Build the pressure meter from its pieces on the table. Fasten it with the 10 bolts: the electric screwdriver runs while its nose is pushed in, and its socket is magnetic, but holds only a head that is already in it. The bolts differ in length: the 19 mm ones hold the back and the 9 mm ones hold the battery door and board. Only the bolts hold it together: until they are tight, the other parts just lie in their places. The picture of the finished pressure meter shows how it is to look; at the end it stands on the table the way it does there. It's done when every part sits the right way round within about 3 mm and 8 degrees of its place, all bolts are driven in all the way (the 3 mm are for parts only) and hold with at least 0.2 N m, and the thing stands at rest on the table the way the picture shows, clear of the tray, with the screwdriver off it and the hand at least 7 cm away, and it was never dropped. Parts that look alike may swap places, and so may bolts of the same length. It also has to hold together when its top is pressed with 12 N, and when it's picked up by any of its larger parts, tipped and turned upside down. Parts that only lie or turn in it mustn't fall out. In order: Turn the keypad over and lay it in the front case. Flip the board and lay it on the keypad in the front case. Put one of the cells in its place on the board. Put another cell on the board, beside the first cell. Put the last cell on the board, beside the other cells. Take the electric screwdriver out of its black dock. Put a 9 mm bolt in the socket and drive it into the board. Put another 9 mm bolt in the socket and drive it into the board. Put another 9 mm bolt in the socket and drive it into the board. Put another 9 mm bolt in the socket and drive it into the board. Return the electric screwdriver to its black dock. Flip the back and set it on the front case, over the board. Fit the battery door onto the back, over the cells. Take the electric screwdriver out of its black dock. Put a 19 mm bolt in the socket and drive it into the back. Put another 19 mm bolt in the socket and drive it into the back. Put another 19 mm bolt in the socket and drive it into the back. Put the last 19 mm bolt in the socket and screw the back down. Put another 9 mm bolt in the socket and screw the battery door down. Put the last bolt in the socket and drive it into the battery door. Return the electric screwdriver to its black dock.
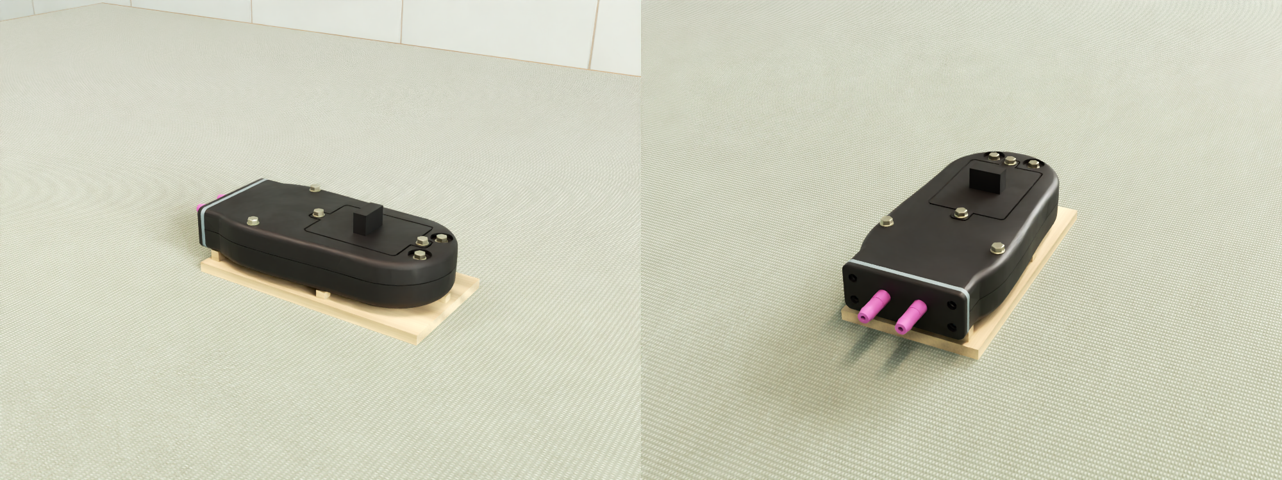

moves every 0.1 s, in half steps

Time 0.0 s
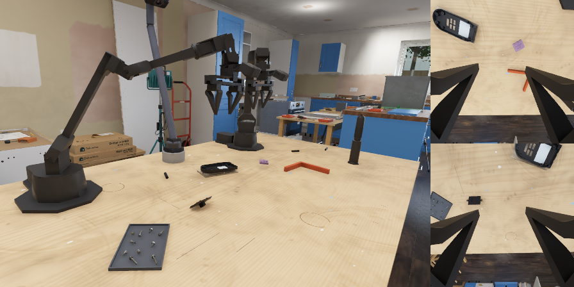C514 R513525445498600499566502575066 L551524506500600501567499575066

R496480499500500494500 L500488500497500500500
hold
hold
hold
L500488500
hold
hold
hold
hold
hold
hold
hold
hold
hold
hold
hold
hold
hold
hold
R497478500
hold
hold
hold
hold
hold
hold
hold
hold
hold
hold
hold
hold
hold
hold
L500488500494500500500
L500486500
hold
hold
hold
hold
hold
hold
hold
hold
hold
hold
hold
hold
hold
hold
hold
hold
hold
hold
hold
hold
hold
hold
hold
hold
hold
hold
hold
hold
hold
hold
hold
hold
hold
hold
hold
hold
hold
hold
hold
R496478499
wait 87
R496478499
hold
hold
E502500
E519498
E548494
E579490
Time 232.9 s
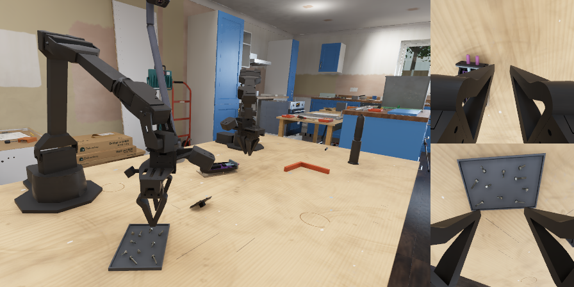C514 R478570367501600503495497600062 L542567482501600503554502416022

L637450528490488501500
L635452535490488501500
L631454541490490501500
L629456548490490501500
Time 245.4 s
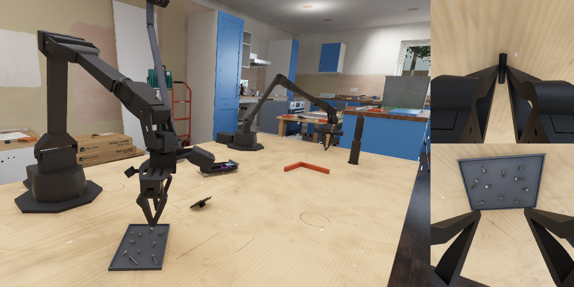C514 R478570367501600503495497600062 L670586596500600498584499446010

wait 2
L510474502499500493497
L511474501499500493497
L511474501499500493497
L510474502499498493497
L510474502500498494497
L510474502502500493497
L510474502502500493497
L511474501499500493497
L511474501499500493497
L510474499499500493497
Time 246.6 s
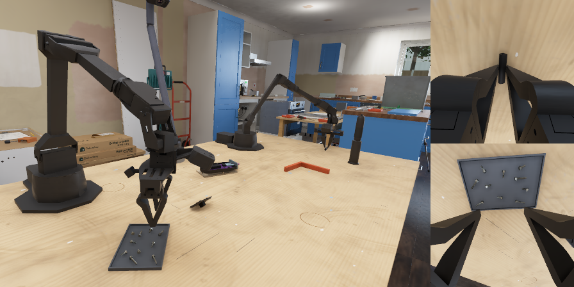C514 R478570367501600503495497600062 L670585596500600498584499445010

L511476501499500493497
L511476501499500493497
L511476501499500493497
L511476501500498492497
L510476502502498493497
L510476502500498494497
L508476500500500494500
L508476500500500494497
L510476499499500493497
L510476499499500493497
L510476499499500493497
L508476500500500494497
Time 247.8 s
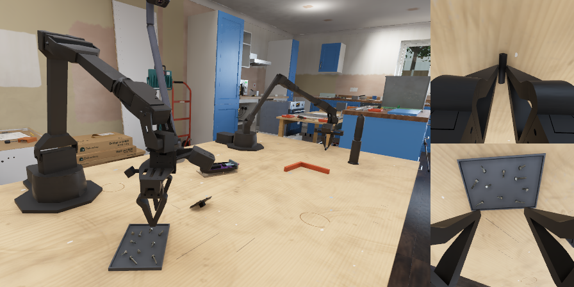C514 R478570367501600503495497600062 L670585596501600498584499446010

L508476500500500494497
L508476500500500494497
L508476500500500494497
L508476500500500494497
L508476500500500494497
L508476500500500494497
L508476500500500494497
L508476500500500494497
L508476500500500494497
L508476500500500494497
L508476500500500494497
L508476500500500494497
L508476500500500494497
L508476500500500494497
L508476500500500494497
L508476500500500494497
L508476500500500494497
L508476500500500494497
L508476500500500494497
L508476500500500494497
L508476500500500494497
L508476500500500494497
L511468501500500492497
L514452501499500490497
L508442500501500489497
L499436499500500492497
L482432498
L458436498
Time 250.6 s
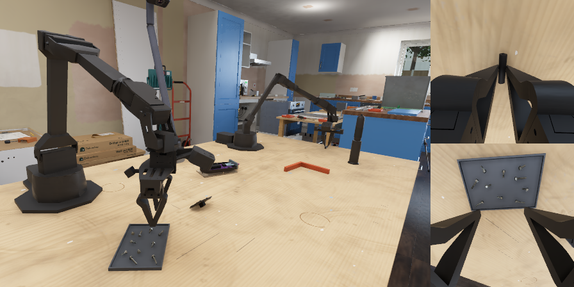C514 R478571367501600503495497600062 L669583596501600498584499446010

L434446495
L416454490
L414460475
L423464459499502490500
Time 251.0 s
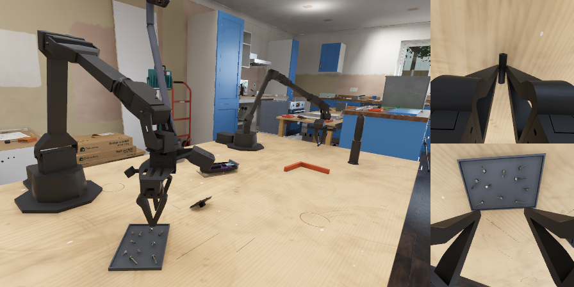C514 R478571367501600503495497600062 L659580595500600498584499446010

L444464432499506490500
L468462408499508490500
L487462386498510491500
L497464374498510491500
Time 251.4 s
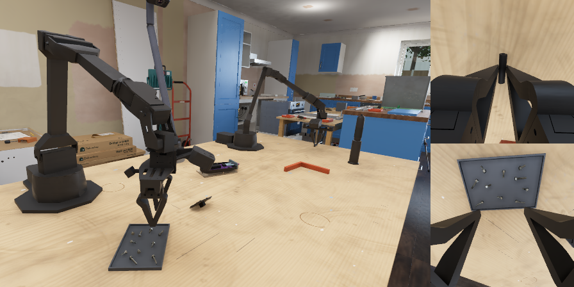C514 R478571367501600503495497600062 L649578583501600498583498444010

L499466367497510494500
L501460360498510491500
L493460357496512493500
L483464357496512493500
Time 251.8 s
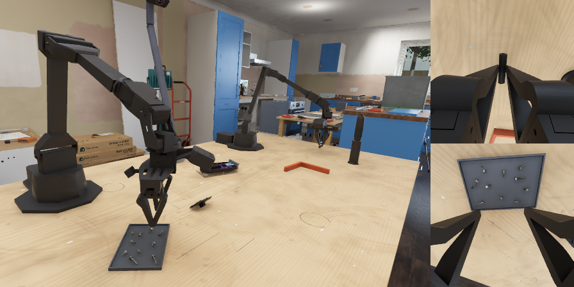C514 R478571367501600503495497600062 L648575566502600498581497441010

L474466360495512494500
L464468361496512496500
L457468362496512496497
L448468364496512496497
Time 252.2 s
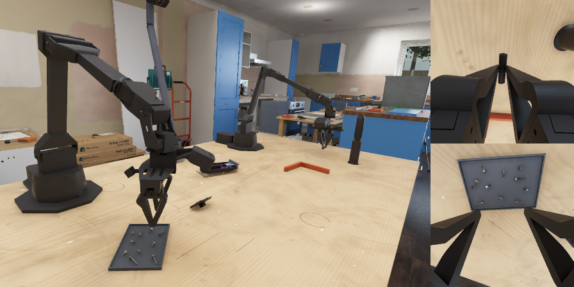C514 R478571367501600503495497600062 L642571543504600496577494436010

L440468366493512495497
L432466370493512495497
L424466372495512497500
L418464375495510497500
